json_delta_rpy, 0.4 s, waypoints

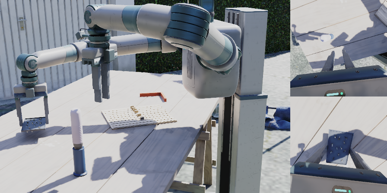R 785 -72 62, 0 0 -100, -100 -4 0, 96. L 506 305 269, 0 -1 -100, -62 -78 0, 32. Base. Camera 557 1465 618, -16 -94 -29, -99 17 -2

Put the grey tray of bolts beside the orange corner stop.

{"right": {"position": {"x": 0.8, "y": 0.7, "z": 14.9}, "grip": 0.67}, "left": {"position": {"x": -0.3, "y": 0.2, "z": 0.0}, "rotation": {"roll": 0.1, "pitch": -0.1, "yaw": 0.0}}, "base": {"forward": 0.0, "left": 0.2, "turn_left": 0.0}}
